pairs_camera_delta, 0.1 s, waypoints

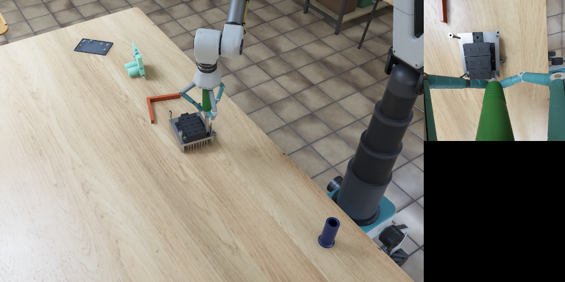R -16 -82 1492, -1 69 73, 98 14 -12, 21, tips 0 -18 165, 15 8 165, -14 8 165. Base. Camera 1141, 1 -69 -72

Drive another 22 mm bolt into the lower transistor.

position x=+0 y=+2 z=+2 rotation rx=+0.2 ry=-0.1 rz=-0.3 grip=-14 thumb thumb_x=+0 thumb_y=+18 thumb_z=-10 index index_x=-21 index_y=-15 index_z=-19 middle middle_x=+16 middle_y=-10 middle_z=-9 | base forward=+0 left=+0 turn_left=+0.0
